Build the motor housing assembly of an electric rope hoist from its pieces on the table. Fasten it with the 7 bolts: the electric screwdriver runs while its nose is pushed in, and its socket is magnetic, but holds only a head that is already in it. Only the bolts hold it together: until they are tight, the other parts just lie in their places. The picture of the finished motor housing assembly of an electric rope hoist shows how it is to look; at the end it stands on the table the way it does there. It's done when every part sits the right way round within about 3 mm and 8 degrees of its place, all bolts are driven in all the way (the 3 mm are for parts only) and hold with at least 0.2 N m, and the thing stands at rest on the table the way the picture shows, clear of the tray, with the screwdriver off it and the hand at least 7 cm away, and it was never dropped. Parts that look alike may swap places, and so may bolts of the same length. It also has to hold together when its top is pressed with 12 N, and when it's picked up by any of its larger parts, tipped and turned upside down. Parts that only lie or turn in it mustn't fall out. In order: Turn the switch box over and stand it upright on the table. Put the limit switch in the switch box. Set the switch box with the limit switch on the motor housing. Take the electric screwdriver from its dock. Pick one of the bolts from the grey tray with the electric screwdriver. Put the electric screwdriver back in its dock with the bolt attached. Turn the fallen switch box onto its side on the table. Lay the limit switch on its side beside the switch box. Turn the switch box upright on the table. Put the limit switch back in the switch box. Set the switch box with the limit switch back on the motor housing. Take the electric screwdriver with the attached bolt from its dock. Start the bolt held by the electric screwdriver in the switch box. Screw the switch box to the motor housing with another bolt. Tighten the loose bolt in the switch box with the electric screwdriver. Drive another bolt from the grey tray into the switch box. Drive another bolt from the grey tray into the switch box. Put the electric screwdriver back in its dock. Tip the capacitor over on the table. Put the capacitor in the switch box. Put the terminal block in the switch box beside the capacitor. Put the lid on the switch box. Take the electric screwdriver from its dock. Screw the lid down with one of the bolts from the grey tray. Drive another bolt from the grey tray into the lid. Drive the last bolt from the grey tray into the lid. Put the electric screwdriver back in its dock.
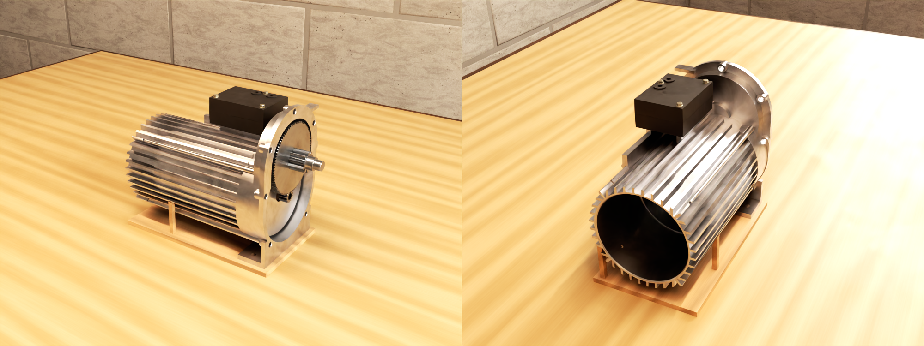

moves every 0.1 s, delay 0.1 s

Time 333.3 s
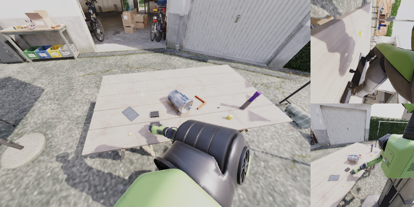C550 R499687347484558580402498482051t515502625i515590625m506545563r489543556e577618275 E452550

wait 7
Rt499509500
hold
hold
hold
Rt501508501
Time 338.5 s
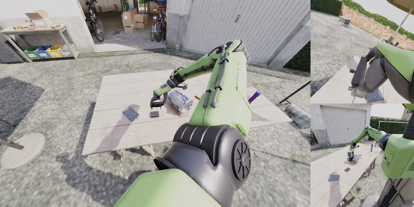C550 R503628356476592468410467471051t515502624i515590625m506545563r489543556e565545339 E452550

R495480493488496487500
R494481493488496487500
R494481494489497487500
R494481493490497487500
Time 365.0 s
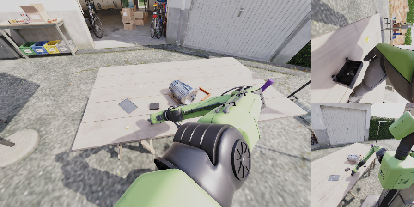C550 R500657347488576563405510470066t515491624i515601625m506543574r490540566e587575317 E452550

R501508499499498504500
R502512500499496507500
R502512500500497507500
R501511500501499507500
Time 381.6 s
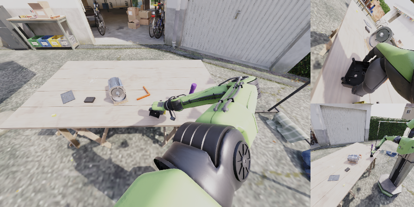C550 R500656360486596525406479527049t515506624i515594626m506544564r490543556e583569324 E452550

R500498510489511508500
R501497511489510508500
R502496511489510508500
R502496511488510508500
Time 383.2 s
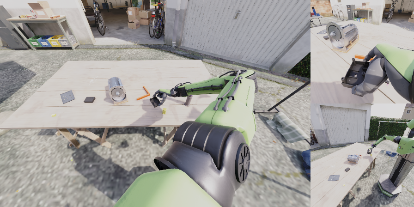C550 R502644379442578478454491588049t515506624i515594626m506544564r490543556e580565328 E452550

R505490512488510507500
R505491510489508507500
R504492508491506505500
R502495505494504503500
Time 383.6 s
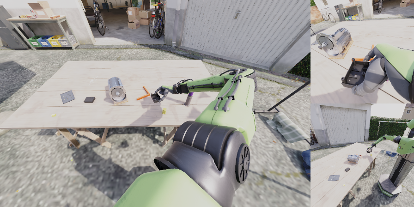C550 R504639384432568473466503594049t515506624i515594626m506544564r490543556e580564328 E452550

hold
hold
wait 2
R500501500
R500505500
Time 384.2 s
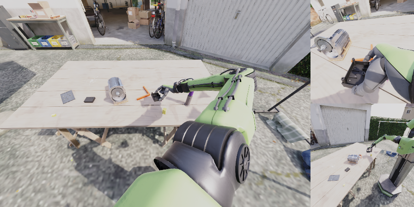C550 R504638385430566472468506595049t515506624i515594626m506544564r490543556e579563329 E452550

R500512500e500512500
R500520500e500520500
R500526500e500526500
R499529501e499529501
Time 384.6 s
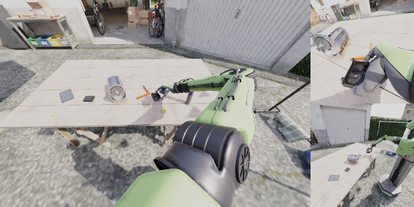C550 R504638385430566472468506595049t515506624i515594626m506544564r490543556e580564329 E452550

R499529501e499530501
R498528501e498529503
R498525502e497526504
R498519503e497520504
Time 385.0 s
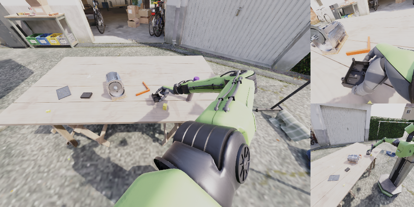C550 R504640384430566474470505595049t515506624i515594626m506544564r490543556e580565328 E452550

R498510503
hold
hold
hold
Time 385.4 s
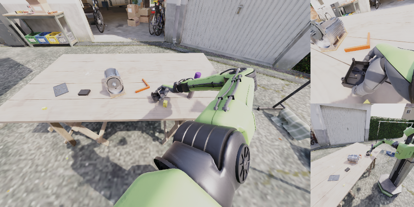C550 R504638385430566472468506595049t515506624i515594626m506544564r490543556e579563329 E452550

hold
hold
hold
hold
R500502499500501499500
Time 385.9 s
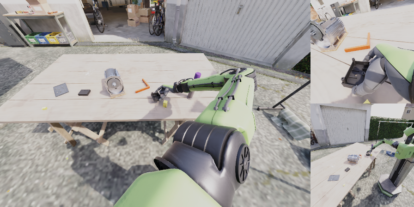C550 R504638385430566472468506595049t515506624i515594626m506544564r490543556e579563329 E452550

R499507499502503497500
R498512498505505496500
R498514497505506496500
R499513497505507496500
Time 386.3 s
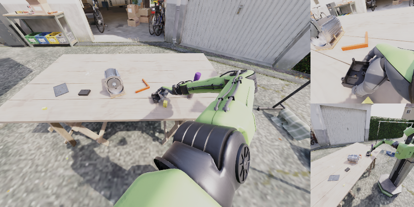C550 R503642384431570479474503596049t515506624i515594626m506544564r490543556e580565328 E452550

R500511498505506498500
R500508498504505499500
hold
hold
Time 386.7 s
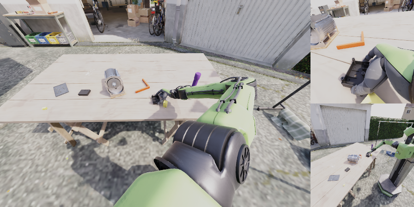C550 R503646384432573489482498598049t516506624i515594626m506544564r490543556e582570325 E452550

R500501500
hold
Rt500506500
Rt500503500i500497500
Rt500499500i500501500
Rt500498500i500502500
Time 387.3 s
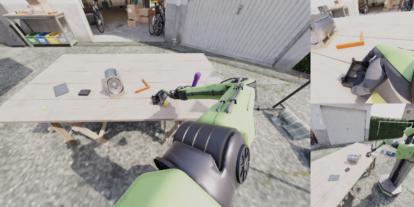C550 R503647384432573489482498598049t516505624i515595626m506544564r490543556e582571324 E452550

Rt500497500i500503500
Rt500496500i500503500
Rt500489500i500505499m500499504r500499503
Ri500503499m500500506r500498506
Rt499494500i500501500m500500506r500498506
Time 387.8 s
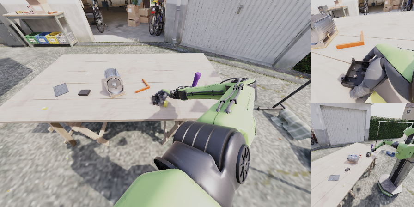C550 R503647384432573489482498598062t516495625i515601625m506544566r490542558e582571324 E452550

Rm500500506r500499506
hold
Rm500500503
Rr500500501
Rr500500501
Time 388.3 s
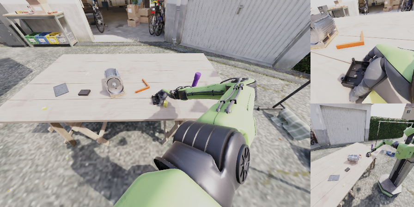C550 R503647384432573489482498598065t515492624i515601625m506544574r490540565e582571324 E452550

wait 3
R500499500
R500497500499498500500
R500494501497497500500
R500490502495495501500
R500488502495493502500
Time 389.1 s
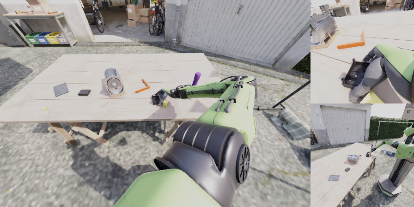C550 R503645384432572486480500598065t515492624i515601625m506544574r490540566e582568326 E452550

R500487501495492504500
R501485501495492504500
R501482502495492505500
R501482502496493505500
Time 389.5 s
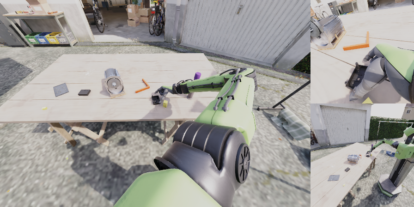C550 R504639384432568473469506595065t515492624i515601625m506544574r490540566e579563329 E452550

R500489501498495503500
R500496500
hold
hold
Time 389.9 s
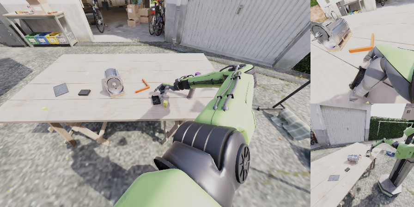C550 R504634384431563465461508592065t515492624i515601625m506544574r490540566e578561330 E452550

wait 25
Ri500501500
Rt500498499i500502499
Rt500497499i500503499
Rt500496499i500505499
hold
hold
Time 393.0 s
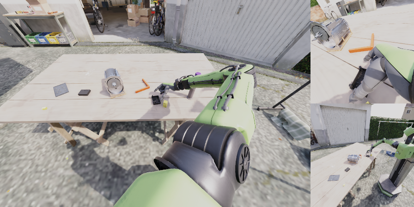C550 R504634384431563466461508592069t515489623i515603625m506544574r490540566e578561330 E452550

hold
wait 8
R500499500
R500493500e500493500
R500485500e500485500
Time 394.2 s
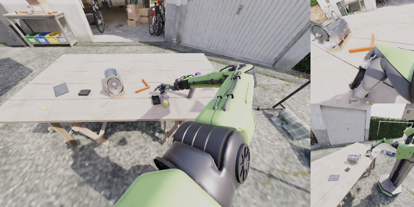C550 R504634384431563465461508592072t515488623i515606623m506544574r490540566e578561330 E452550

R500478499e500477500
R500474499e500473500
R500471499e500470500
R500470499500501500500e501469499
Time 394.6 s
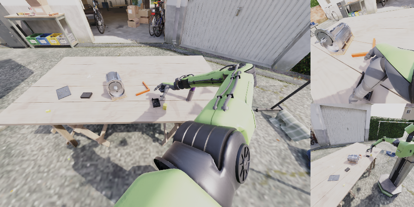C550 R504633385431563465461508592072t515488623i515606623m506544574r490540566e578561331 E452550

R501472498e502470498
R501477497e503474497
R501484497e503480497
hold
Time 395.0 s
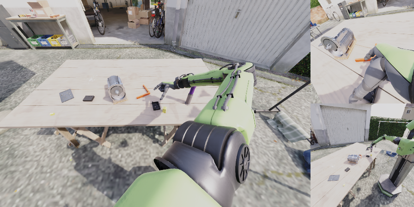C550 R504632385431563464460509591072t515488623i515606623m506544574r490540566e577561331 E452550

hold
R500500500
hold
hold
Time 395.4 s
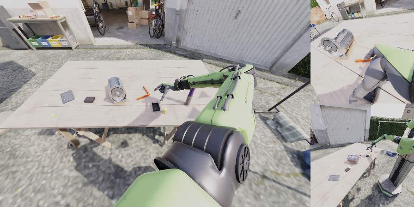C550 R504634384431563465462508592072t515488623i515606623m506544574r490540566e578561330 E452550

hold
R500497499
R500491500
R500484500e500483500
R500477499e500477500
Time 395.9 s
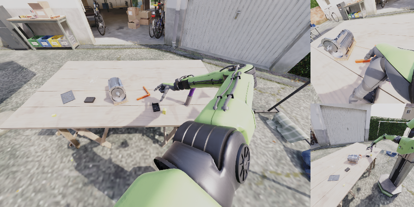C550 R504634384431563465462508592072t515488623i515606623m506544574r490540566e578561330 E452550

R500472499e500472500
R500470499e500469500
R500471499e501469499
R501473498e502470498
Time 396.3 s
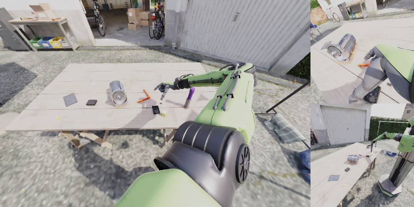C550 R504632385431563464460509591072t515488623i515606623m506544574r490540566e577560331 E452550

R502478497e503475497
R502485497e503482497
hold
hold
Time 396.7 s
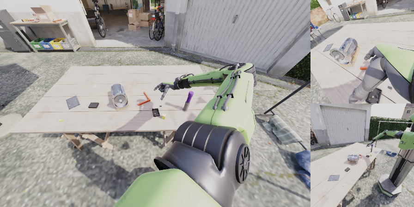C550 R504633385431563465461508592072t515488623i515606623m506544574r490540566e578560330 E452550

hold
hold
hold
hold
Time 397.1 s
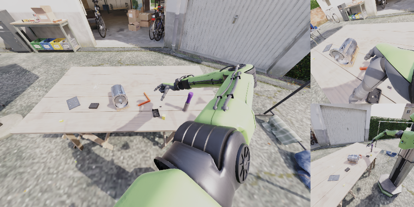C550 R504634384431563465462508592072t515488623i515606623m506544574r490540566e578561330 E452550

R499499499 B503500504
R495498498 B510500512
R487496496501498499500 B519500523
R480494495501497498500 B527501534
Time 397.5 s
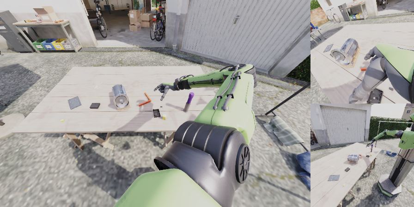C550 R503633384430563465461508592072t515488623i515606623m506544574r490540566e577561331 E452550

R477493493500497498500 B535501545
R479493492501497499500 B543502552
R483493492501498499500 B549503560
R485493493500498499500 B554503566
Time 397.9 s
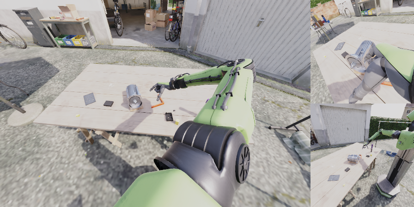C550 R495630381433565463457507590072t515488623i515606623m506544574r490540566e575557333 E452550

R487495494500498499500 B558504570
R490496495501498499500 B561504574
R491496495 B563505577
R493497497500499500500 B564505577
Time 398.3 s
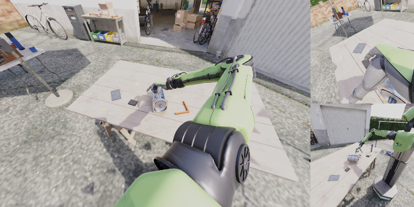C550 R490629377435566461455507589072t515488623i515606623m506544574r490540566e574554334 E452550

R496497498 B563505575
R500499499 B561504572
R502500499 B558504569
R504502500500501500500 B554504565
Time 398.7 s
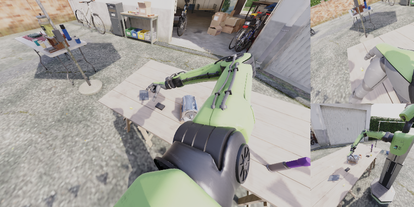C550 R489628377436566461454508588072t515488623i515606623m506544574r490540566e574553334 E452550

R506502502 B548503558
R509504504500502501500 B541502548
R513505504500503501500 B534502541
R515505505500503501500 B526502532
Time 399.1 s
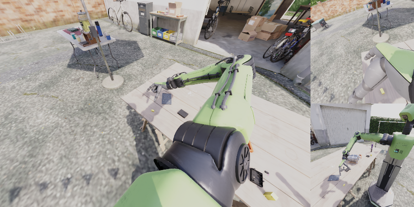C550 R492629378435566462455508589072t515488623i515606623m506544574r490540566e575555333 E452550

R516505506500503501500 B518501520
R519506507499503501500 B509501509
R522507507499503501500 B502501501
R522506506499503501500 B499501493
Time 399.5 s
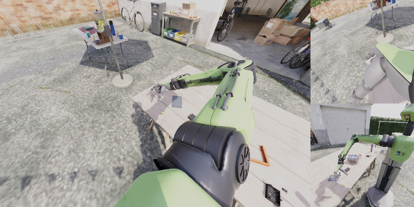C550 R499632382433564464459508591072t515488623i515606623m506544574r490540566e578558331 E452550

R520505506499503501500 B499501484
R518506507 B500501476
R517506507500502501500 B500501467
R519506506499503501500 B500501459
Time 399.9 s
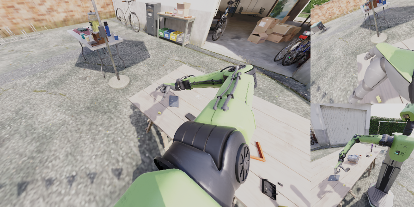C550 R507635385430563466463509592072t515488623i515606623m506544574r490540566e578561330 E452550

R521505505 B500501451
R520504504499502500500 B500501445
R518504504499502501500 B500501439
R516504503499502501500 B501501433
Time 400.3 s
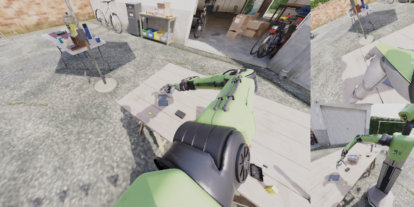C550 R515637388429562467466510593072t515488623i515606623m506544574r490540566e580564328 E452550

R514503502 B501501429
R513503502500501500500 B500501425
R512502502500502500500 B500501422
R510501501 B501501420
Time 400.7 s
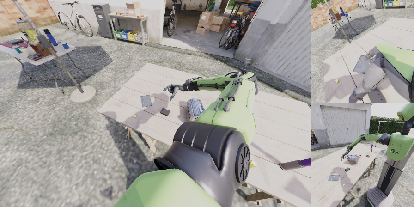C550 R522639389427561469468510594072t515488623i515606623m506544574r490540566e581566326 E452550

R506501500 B501501419
R503501500 B501501419
B501501420
R499499499 B501501421
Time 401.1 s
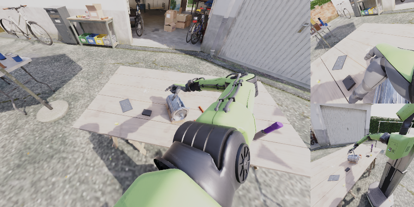C550 R525639390427561469469510595072t515488623i515606623m506544574r490540566e581567326 E452550

R497499499 B501501424
R494499499500500500500 B501501428
R491498499 B501501432
R489497498500499500500 B501501437
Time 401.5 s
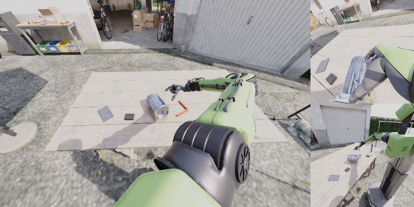C550 R524639390427561469469510595072t515488623i515606623m506544574r490540566e581567326 E452550

R488497497 B501501443
R486497497501498499500 B501501450
R484496497 B501501457
R482496496501498500500 B501501464
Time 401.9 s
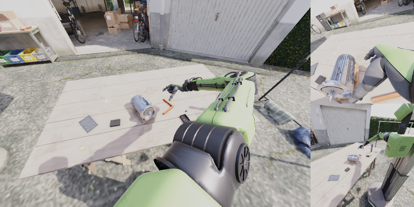C550 R519638389428561468467510594072t515488623i515606623m506544574r490540566e580566327 E452550

R482495496501498500500 B500501472
R481495496501498499500 B500501480
R480495494501498499500 B501502489
R480494493501498499500
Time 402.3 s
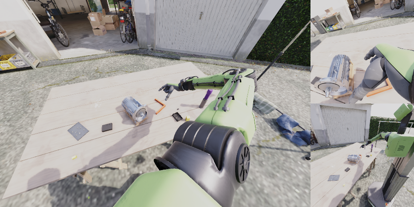C550 R511636387429562467465509593072t515488623i515606623m506544574r490540566e579563329 E452550

R482494495501498499500
R488496496500498500500
R494498497
hold
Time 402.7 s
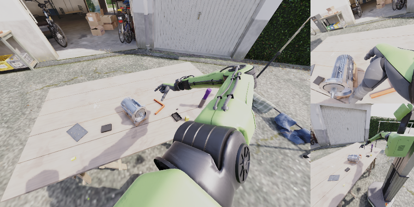C550 R504634384431563466462509592072t515488623i515606623m506544574r490540566e578561330 E452550

R499499500
hold
R499500499
hold
